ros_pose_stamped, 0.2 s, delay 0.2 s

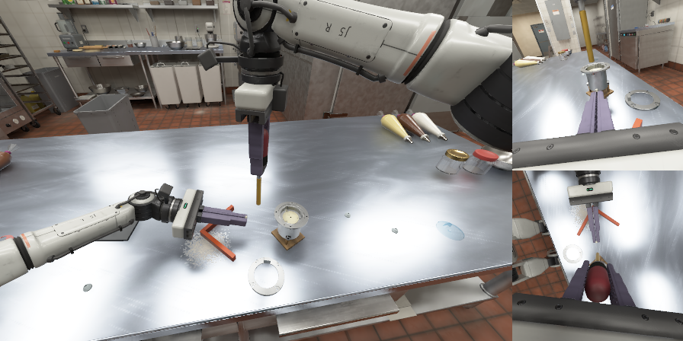R 499 -7 260, 0 0 -100, 97 -26 0, 36. L 499 38 70, 0 -97 -22, -100 0 -1, 2. Base. Head 0 37. Camera 157 0 502, 79 0 -61, 0 -100 0
right_pose: {position: {x: 0.4989, y: -0.0067, z: 0.2599}, orientation: {x: -0.793, y: -0.609, z: -0.002, w: 0.002}}
right_gripper: {position: 0.0357}
left_pose: {position: {x: 0.4986, y: 0.0379, z: 0.0699}, orientation: {x: 0.549, y: -0.557, z: 0.444, w: 0.437}}
left_gripper: {position: 0.0016}
base: {forward: 0.0000, left: 0.0000, turn_left: 0.000}
head: {pan: 0.000, tilt: 0.652}

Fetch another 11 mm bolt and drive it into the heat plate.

right_pose: {position: {x: 0.4985, y: -0.0067, z: 0.2614}, orientation: {x: -0.793, y: -0.609, z: -0.002, w: 0.002}}
right_gripper: {position: 0.0257}
left_pose: {position: {x: 0.4981, y: 0.0111, z: 0.0646}, orientation: {x: 0.549, y: -0.552, z: 0.445, w: 0.443}}
left_gripper: {position: 0.0000}
